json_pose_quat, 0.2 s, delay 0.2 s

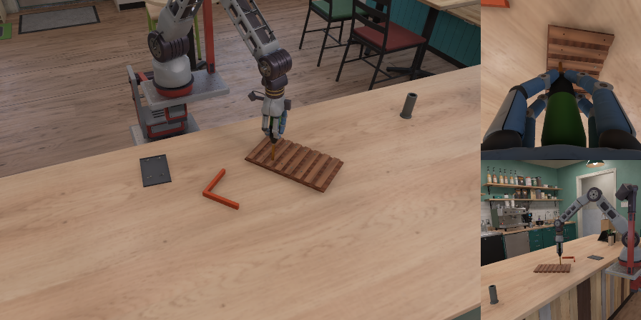R 837 212 147, 1 5 -100, -69 73 3, 7, tips 21 -10 145, 18 13 146, -18 13 145, -18 -12 145. Base. Camera 1757 -284 928, -70 28 -66, 38 93 0
{"arm": {"position": [0.837, 0.212, 0.147], "rotation": [0.013, -0.369, 0.929, 0.024], "gripper": 0.007, "thumb": [0.021, -0.010, 0.145], "index": [0.018, 0.013, 0.146], "middle": [-0.018, 0.013, 0.145], "ring": [-0.018, -0.012, 0.145]}, "base": [0.000, 0.000, 0.000]}

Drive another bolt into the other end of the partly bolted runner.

{"arm": {"position": [0.837, 0.212, 0.143], "rotation": [0.012, -0.369, 0.929, 0.023], "gripper": 0.000, "thumb": [0.018, 0.001, 0.140], "index": [0.019, -0.009, 0.136], "middle": [-0.017, -0.007, 0.135], "ring": [-0.017, 0.010, 0.133]}}
